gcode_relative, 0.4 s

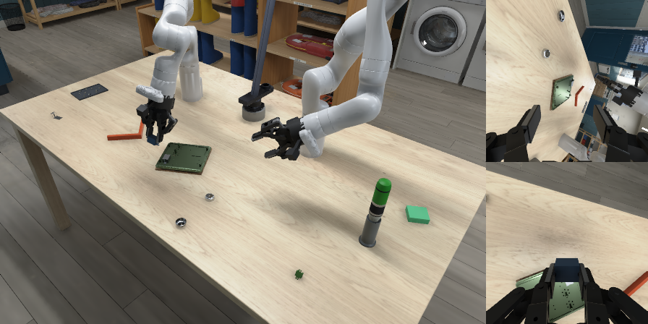R 527 23 177, 28 -11 -95, 21 -96 17, 31. L 373 344 196, 41 -75 -52, 39 -36 84, 70. Camera 1103 898 831, -60 -52 -61, -66 75 0

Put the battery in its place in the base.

T1 G91 G1 X-25.1 Y-5.5 Z-25.3 A4.7 B4.4 C-24.5 S0.0
T2 G91 G1 X-56.1 Y70.5 Z-14.3 A5.5 B9.9 C13.4 S69.9
